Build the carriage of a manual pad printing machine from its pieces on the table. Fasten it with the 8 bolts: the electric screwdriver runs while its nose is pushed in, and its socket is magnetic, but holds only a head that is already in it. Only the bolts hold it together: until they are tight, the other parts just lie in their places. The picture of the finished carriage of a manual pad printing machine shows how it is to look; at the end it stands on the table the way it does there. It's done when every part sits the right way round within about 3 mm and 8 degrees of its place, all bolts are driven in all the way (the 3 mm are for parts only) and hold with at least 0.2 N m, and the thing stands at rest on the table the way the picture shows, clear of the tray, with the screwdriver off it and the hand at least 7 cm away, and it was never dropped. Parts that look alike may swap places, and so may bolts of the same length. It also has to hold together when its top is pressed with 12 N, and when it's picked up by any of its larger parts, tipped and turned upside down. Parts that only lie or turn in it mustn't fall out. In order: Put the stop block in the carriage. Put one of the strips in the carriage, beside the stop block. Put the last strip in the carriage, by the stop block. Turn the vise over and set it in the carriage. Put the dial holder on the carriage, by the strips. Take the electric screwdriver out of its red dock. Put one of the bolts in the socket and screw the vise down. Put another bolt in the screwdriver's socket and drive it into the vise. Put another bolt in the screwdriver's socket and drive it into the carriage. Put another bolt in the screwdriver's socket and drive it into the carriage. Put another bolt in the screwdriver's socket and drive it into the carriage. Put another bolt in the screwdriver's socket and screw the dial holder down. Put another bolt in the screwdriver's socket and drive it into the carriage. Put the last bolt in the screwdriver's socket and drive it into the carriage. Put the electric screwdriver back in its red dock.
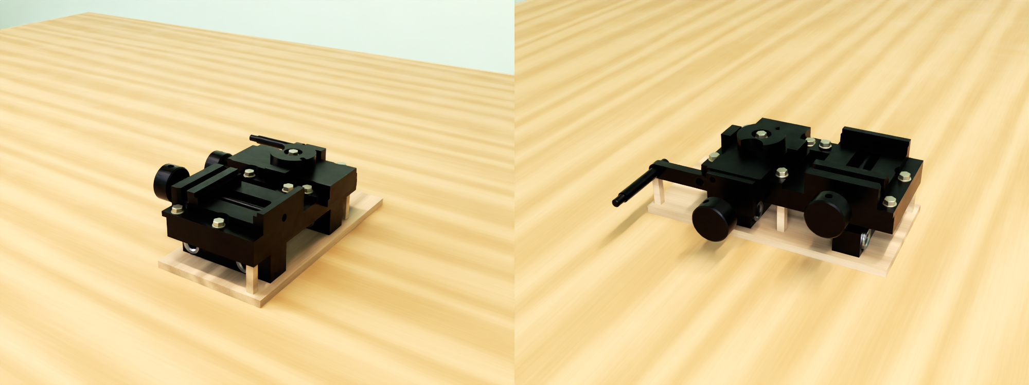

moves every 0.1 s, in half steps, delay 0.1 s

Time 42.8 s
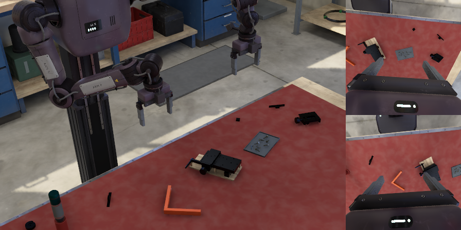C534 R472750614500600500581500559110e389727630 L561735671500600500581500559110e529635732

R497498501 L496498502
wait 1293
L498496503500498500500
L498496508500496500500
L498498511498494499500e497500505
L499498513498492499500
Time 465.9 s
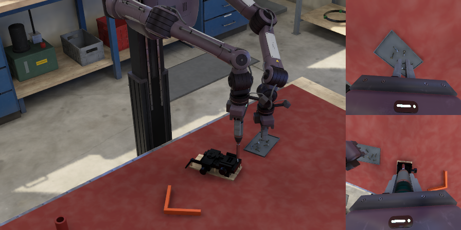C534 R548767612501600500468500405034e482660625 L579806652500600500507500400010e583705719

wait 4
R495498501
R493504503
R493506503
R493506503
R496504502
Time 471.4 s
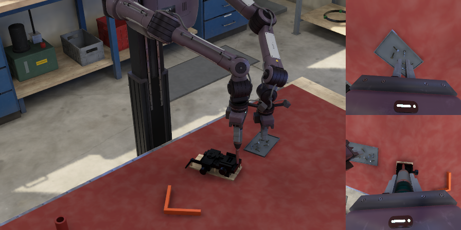C534 R548774612501600500467500405034e484665626 L579806652500600500507500400010e583705719

hold
hold
R495516501
hold
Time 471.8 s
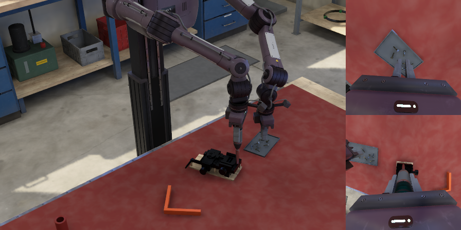C534 R548775612501600500467500405034e484665626 L579806652500600500507500400010e583705719

hold
R492516502
hold
R493516500
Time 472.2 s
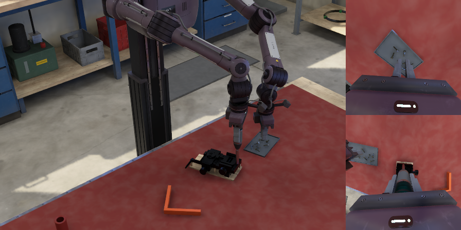C534 R548775612501600500467500405034e484666626 L579806652500600500507500400010e583705719

R495516501
hold
hold
hold
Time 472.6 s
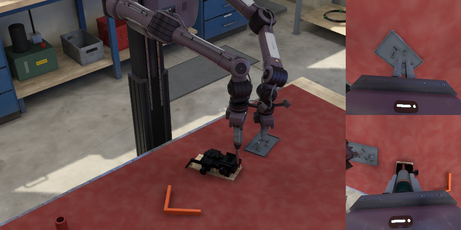C534 R548775612501600500468500405034e484666626 L579806652500600500507500400010e583705719

R492518502
hold
hold
hold
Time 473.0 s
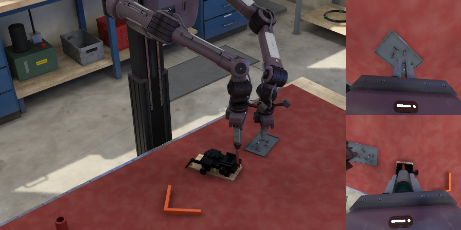C534 R548775612501600500467500405034e484666626 L579806652500600500507500400010e583705719

hold
hold
Re486560496
hold
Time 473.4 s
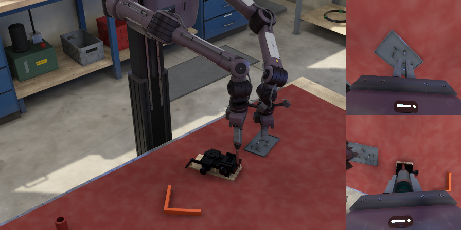C534 R548775613500600499468499405034e483670626 L579806652500600500507500400010e583705719

R491516499
L497500501
hold
hold
hold
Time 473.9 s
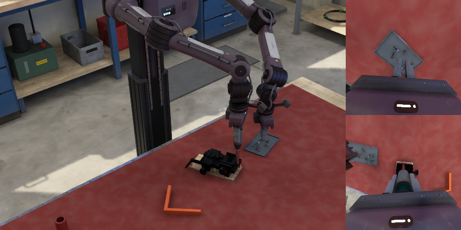C534 R548775612501600500467500405034e482672625 L579806652500600500507500400010e583705719

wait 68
L498500499
R492508502 L503514499500502500500
R492498502 L507532500499504502500
R493480500 L507538500497504501500
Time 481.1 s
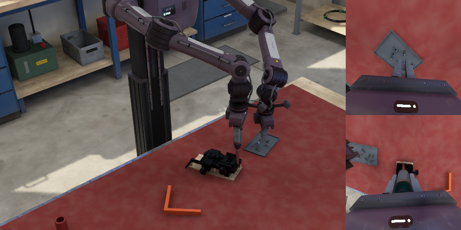C534 R548775612501600500468500405034e481671624 L580809652500600500506500400010e581706718

R492464502 L502534501498504499500
R493454503 L498522503
R497456505 L498512503
R495472504 L498506503
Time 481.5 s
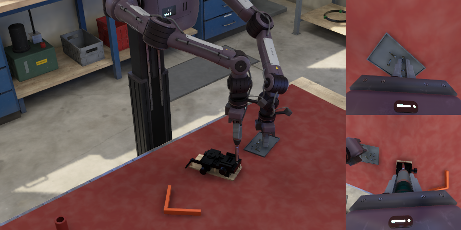C534 R547768612501600500468500405034e479666623 L581816652500600500504500400010e579708716

hold
hold
L499498502500500500491
hold
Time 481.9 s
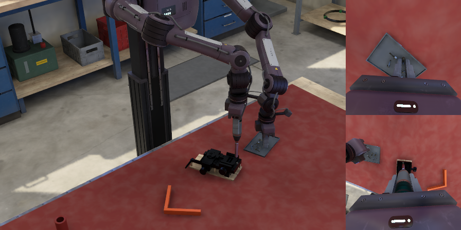C534 R547766612500600500468500405034e479666623 L581816652500600500504500400010e578708716

hold
hold
hold
R497496501
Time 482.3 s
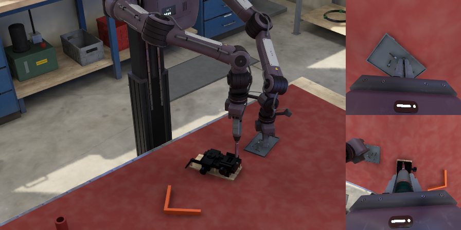C534 R547766612500600500468500405034e479666623 L581816652500600500504500400003e578708716

hold
hold
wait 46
L496484502497502501500
L494458499495508501500
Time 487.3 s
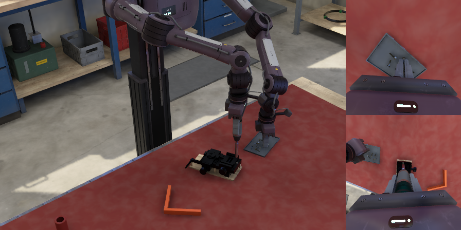C534 R547766612500600500468500405034e479666623 L581815652499600499503499400003e579707717

L492436498486520503500
L487428499475536506500
L484428500465546507500
L480430497460552504500
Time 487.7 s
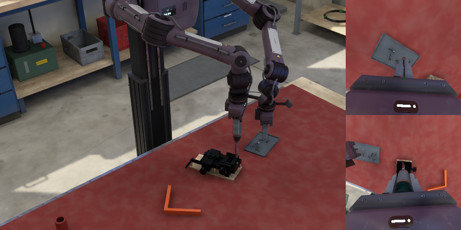C534 R547766612500600500468500405034e479666622 L579800651494598482479481404003e591702732

L480434497456554499500
L480436495454552495500
L477436495453550492500
L471440498452550487500
